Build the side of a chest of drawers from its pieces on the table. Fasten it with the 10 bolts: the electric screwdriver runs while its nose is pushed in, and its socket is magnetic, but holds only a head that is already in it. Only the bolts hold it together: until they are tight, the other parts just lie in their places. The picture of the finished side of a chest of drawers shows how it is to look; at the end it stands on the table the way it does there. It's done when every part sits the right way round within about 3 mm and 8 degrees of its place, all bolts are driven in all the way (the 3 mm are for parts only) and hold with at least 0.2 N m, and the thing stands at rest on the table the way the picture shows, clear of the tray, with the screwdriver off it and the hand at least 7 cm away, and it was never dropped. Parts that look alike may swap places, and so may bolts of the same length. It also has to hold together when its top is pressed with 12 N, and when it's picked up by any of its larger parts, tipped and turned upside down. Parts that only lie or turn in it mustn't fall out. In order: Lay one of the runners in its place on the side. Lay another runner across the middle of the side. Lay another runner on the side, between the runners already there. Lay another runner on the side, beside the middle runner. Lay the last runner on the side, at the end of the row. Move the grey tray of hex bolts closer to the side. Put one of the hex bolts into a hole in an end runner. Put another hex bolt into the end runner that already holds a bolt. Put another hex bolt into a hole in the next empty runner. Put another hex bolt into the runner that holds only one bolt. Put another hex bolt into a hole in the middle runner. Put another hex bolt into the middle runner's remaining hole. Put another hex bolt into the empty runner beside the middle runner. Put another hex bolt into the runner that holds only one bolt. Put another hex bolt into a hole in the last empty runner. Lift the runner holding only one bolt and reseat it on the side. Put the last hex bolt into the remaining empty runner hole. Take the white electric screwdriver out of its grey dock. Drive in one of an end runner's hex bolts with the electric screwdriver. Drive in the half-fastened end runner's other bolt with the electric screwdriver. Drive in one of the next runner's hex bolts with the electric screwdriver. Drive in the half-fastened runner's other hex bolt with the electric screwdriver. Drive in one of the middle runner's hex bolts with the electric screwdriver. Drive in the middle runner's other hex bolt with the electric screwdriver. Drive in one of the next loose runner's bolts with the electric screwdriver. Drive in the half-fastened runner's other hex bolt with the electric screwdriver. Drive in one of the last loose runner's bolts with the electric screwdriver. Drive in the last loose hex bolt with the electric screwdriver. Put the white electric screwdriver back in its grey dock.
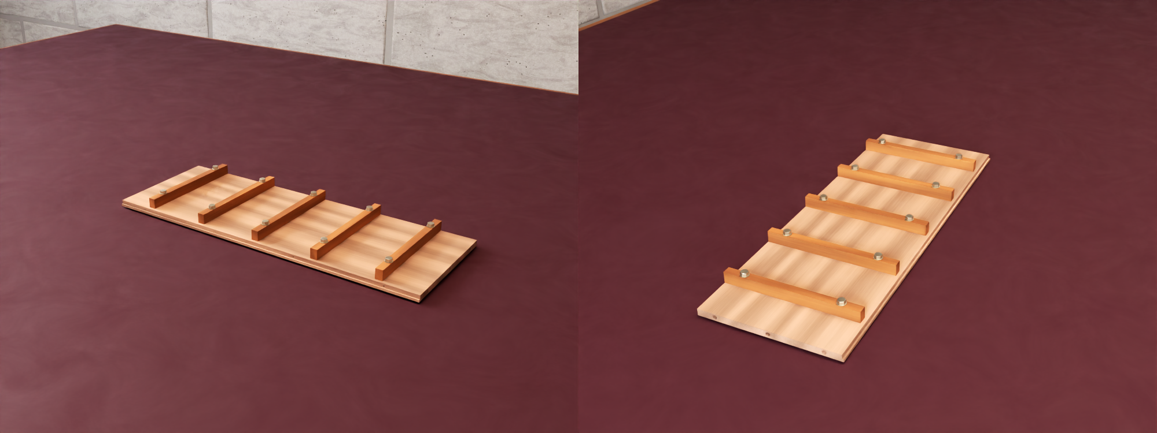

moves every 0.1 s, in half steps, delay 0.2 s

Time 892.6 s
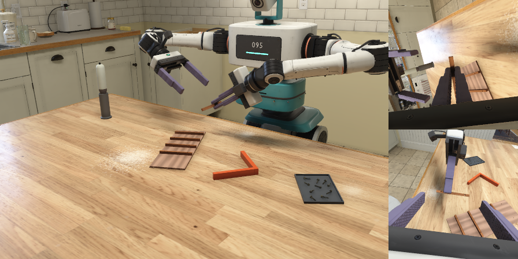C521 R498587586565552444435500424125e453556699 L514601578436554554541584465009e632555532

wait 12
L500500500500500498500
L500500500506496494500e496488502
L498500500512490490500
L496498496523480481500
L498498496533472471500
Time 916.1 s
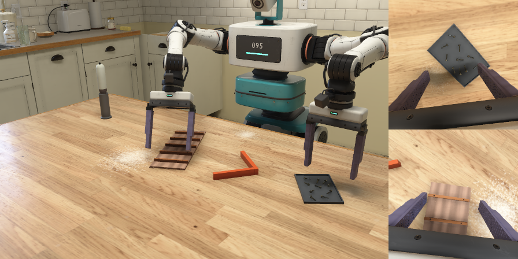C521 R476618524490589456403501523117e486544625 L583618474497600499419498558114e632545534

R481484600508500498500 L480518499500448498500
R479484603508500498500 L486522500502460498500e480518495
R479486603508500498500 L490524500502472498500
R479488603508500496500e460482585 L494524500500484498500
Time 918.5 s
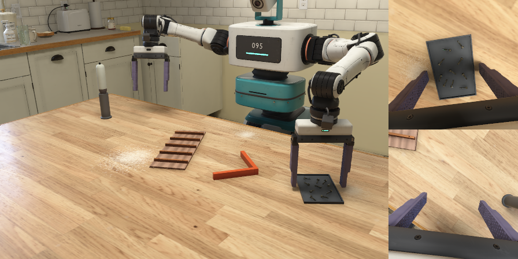C521 R453600629495597476403500523117e461545719 L577627474500600500400500508114e623549532

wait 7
L500502500
L500506500
L500510500
L498510500
L498508500
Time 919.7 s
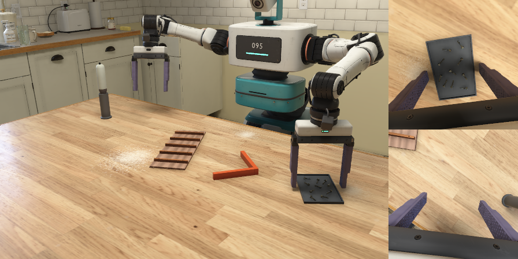C521 R453600629495597476403500523117e461544719 L577628474500600500400500508114e623549532

L500504500
L500502500
L500502500500500500474
hold
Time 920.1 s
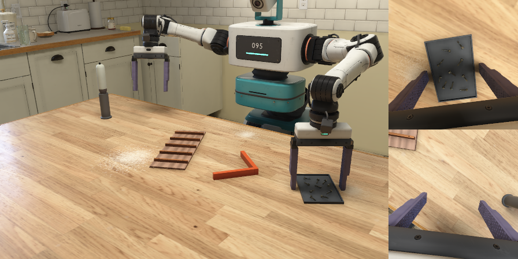C521 R453600629495597476403500523117e461544719 L577629474500600500400500508114e622550532

hold
hold
hold
hold
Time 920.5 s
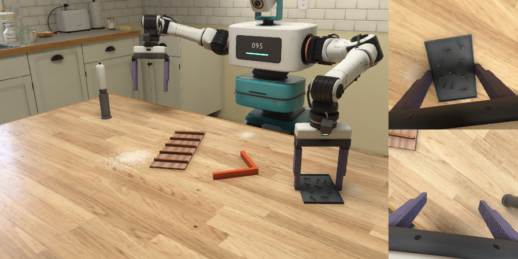C521 R453600629495597476403500523117e461544719 L577630474500600500400500508096e622550532

hold
L500500500500500500490
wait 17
L500498500
L500494500
L500490500
L500482500
L498474502
L496468508498504500500
R500500502 L494466518500508500500
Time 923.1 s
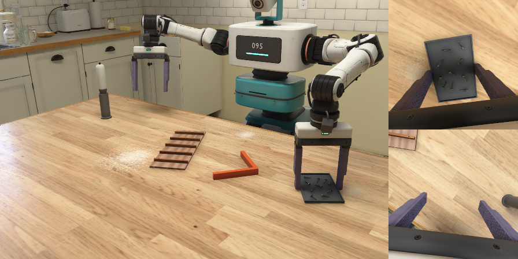C521 R453600629495597477403500523117e461544719 L577628474500600500400500508096e622550532

L489470530500512502500
L483478544500518502500
L478488555500524500500
L474492563502526500500
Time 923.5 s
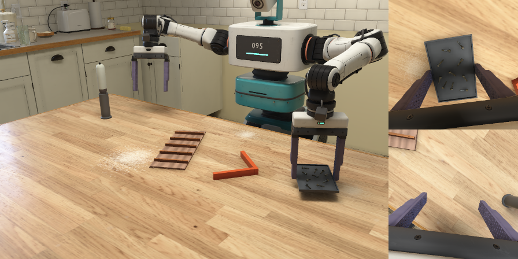C521 R453600629495597477403500523117e461544719 L575623479500600500401500516096e626546533

L474494569502528500500
L474494571500530500500
L474494571500530500500
L474494569502530500500
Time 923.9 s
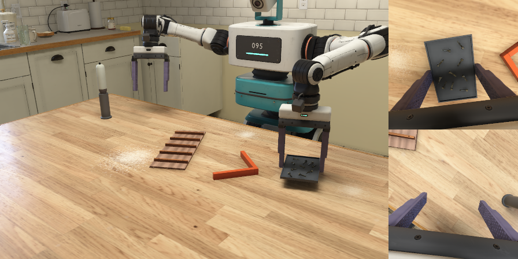C521 R453600629495597477403500523117e461544719 L569623493500600500407500536096e631544534

L474496569502530500500
L474496571502530500500e496488502
L474494571500530500500
L474494571500530500500
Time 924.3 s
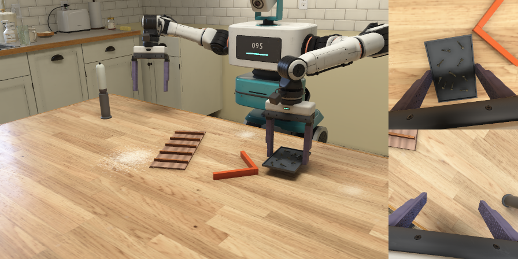C521 R453600629495597477403500523117e461544719 L563623509500600500418500557096e632543534

L474494569502530500500
L472492569502528500500
L472494569500528500500e478488501
L474496569500530502500
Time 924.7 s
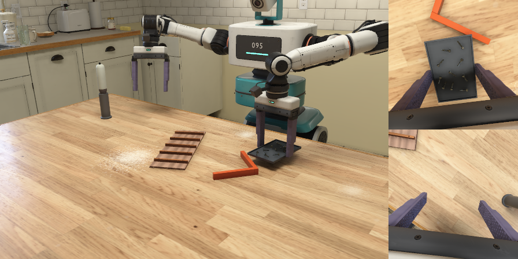C521 R453600629495597477403500523117e461544719 L557623524500600500434500575096e630541535

L474494571502530502500
L476494573502530500500
L474496571500530500500e462486505
L474496571500530500500
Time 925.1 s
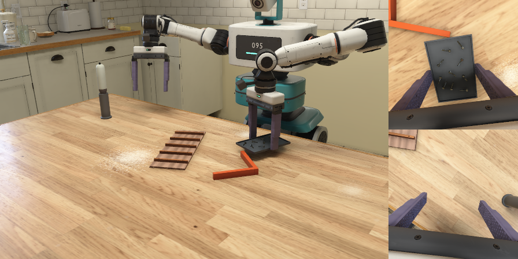C521 R453600629495597477403500523117e461544719 L551623540500600500452500588096e625539535

L474494569500530500500
L476496565500528500500
L478500559502526500500
L481502551502522500500
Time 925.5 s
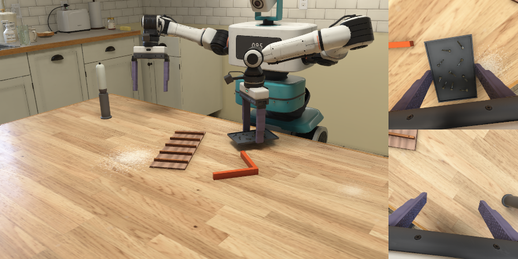C521 R453600629495597477403500523117e461544719 L545624555500600500474500597096e616537536

L485506540500516500500
L489510526500510500500
L496512514500506500500
L500512506e492502502
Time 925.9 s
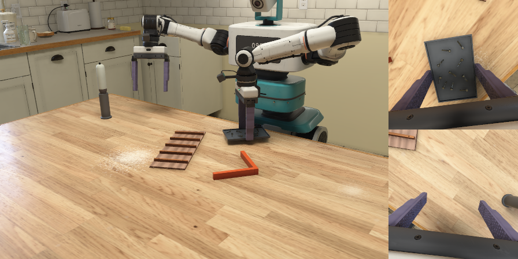C521 R453600629495597477403500523117e461544719 L541626566500600500489500599096e608537537

L500510502
L500504500
hold
L500496500
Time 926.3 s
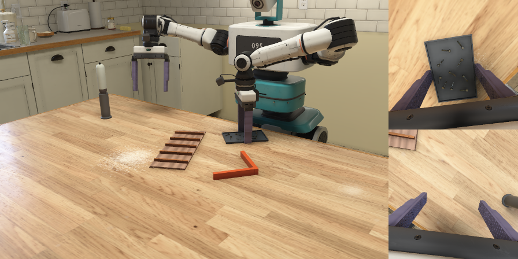C521 R453600629495597477403500523117e461545719 L540629567500600500491500600096e605538537

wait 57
L502502500500500500514
L502502500500500500512
hold
hold
hold
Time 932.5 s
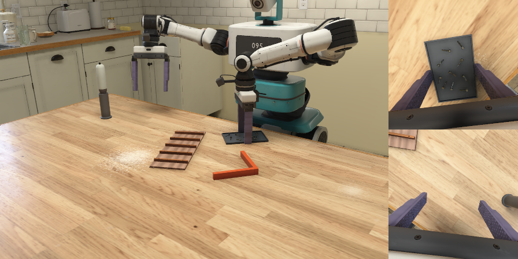C521 R453600630495597476403500523117e461545719 L540630567500600500491500600096e605538537

hold
hold
L498496500
L498490500
L498482500502502502500
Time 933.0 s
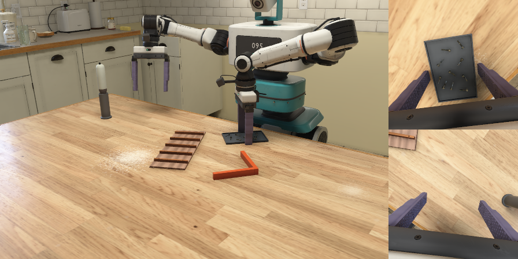C521 R453600630495597476403500523117e461545719 L541630567500600500491500600108e605539537

L500476500504506504500
L498474498508512508500
L494476496512520512460
L492480492517528520460
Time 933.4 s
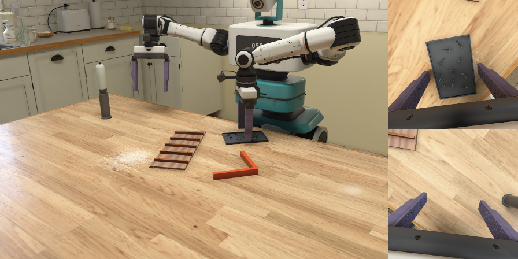C521 R453600630495597476403500523117e461545719 L540625567498600502494498600108e607538537

L490484490521534529460
L490490490523540535460
L488492490521544539460e574548492
L488494490519544543460
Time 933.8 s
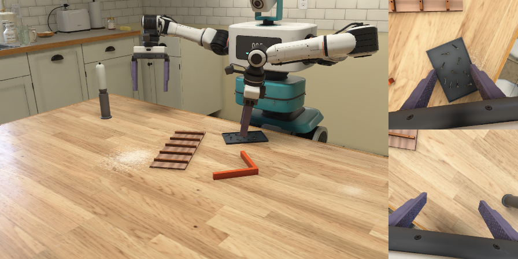C521 R453600630495597476403500523117e461545719 L538621565482597518519485597068e620543534

L488494490517542546460
L488496490515538546475
L488498492513534544500
L490506492509528538500
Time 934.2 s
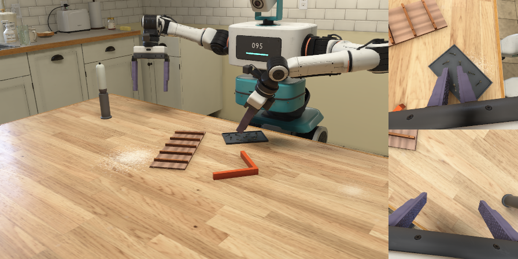C521 R453600630495597476403500523117e461545719 L536620563462583540554485583011e635555533

L494514492505520532500
L496516496503512522500
L498518500502506510500
L498514500500502504500
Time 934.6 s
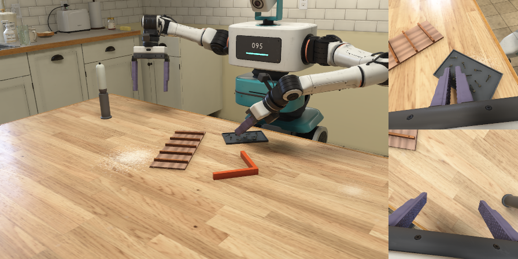C521 R453600630495597476403500523117e461545719 L534622561450569553571498570011e642564534

L500510500
L500506500
hold
hold
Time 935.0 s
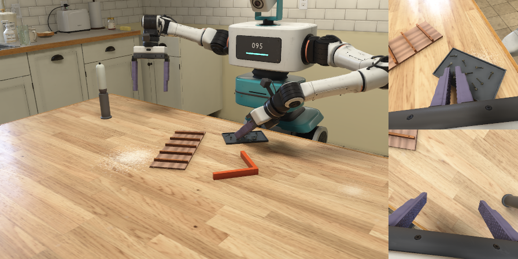C521 R453600630495597476403500523117e461544719 L534624561449567554572500569011e642567534

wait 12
L500502500500502500500
L500504500
L500508500500502500500
L500508500500502500500
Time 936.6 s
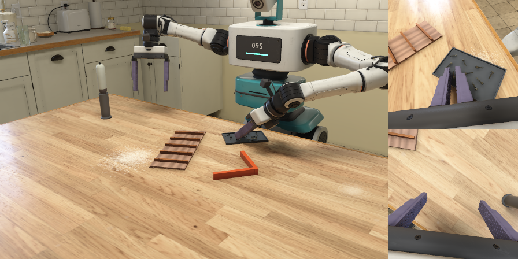C521 R453600630495597476403500523117e461544719 L534625561449567554573500569011e642567534

L498508500
hold
L500502498
L502500498500500500495
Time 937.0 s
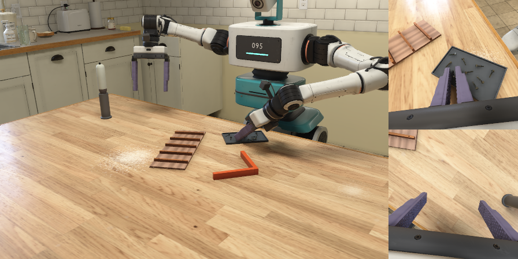C521 R453600630495597476403500523117e461544719 L533626561450567555574500568011e641568534

hold
L500502500
hold
hold
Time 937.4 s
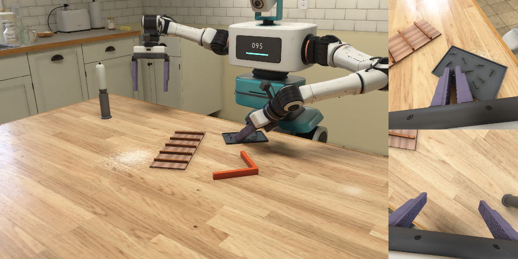C521 R453600630495597476403500523117e461544719 L534627561450567555574500568011e641568534

hold
L500502500500500500497
L500502500500500500504
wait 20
L500500500
L500496500
L500490500
L498480502498502500500
L492474502492502502500
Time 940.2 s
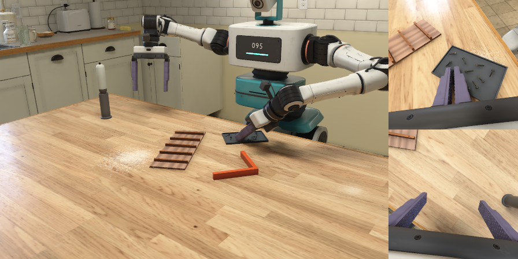C521 R453600630495597476403500523117e461545719 L534626561450567555574500568006e641568534

L482474506484506504500e486474496
L472476511474510505500
L460482517462514505500
L449488521452520505500
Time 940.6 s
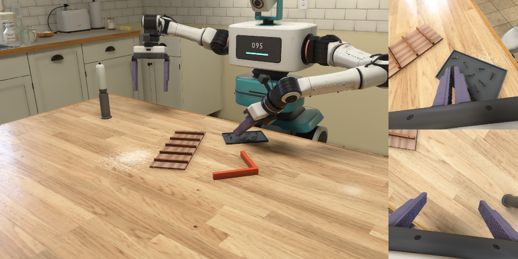C521 R453600629495597476403500523117e461544719 L532621562450570552575505566006e640565534

L439492522444526504500
L435498524440528502500e398442501
L435498526438530500500
L435494524438532498500
